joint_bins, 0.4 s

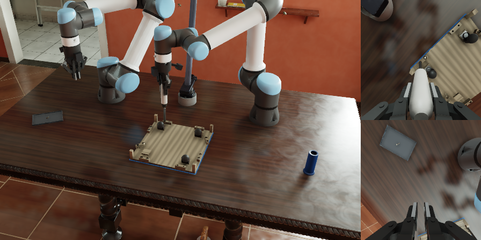R joints -35 -36 125 89 90 -95, 338 -450 276, 0 0 -100, -87 50 0, 11. L joints 54 4 108 112 90 5, 247 -57 205, 1 0 -100, 75 66 1, 29. Camera 1724 401 1075, -80 -20 -56, -25 97 1

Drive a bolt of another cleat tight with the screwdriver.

128 128 128 128 128 128 34 128 128 129 129 128 128 59
